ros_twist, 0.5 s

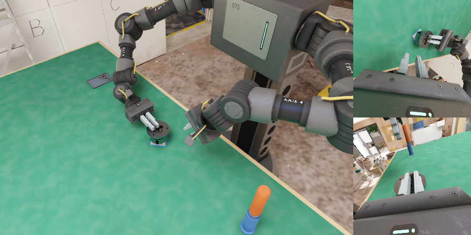R 520 -54 86, -2 99 -12, 100 2 -2, 11. L 487 115 178, 0 -57 -82, 0 -82 57, 18. Base. Camera 885 548 827, -44 -56 -71, -78 62 0

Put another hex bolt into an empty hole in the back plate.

right_twist: {linear: {x: -0.002, y: -0.006, z: -0.002}, angular: {x: 0.00, y: 0.00, z: 0.00}}
right_gripper: {position: 0.000}
left_twist: {linear: {x: 0.000, y: 0.000, z: 0.000}, angular: {x: 0.00, y: 0.00, z: 0.00}}
left_gripper: {position: 0.018}
cmd_vel: {linear: {x: 0.000, y: 0.000}, angular: {z: 0.000}}
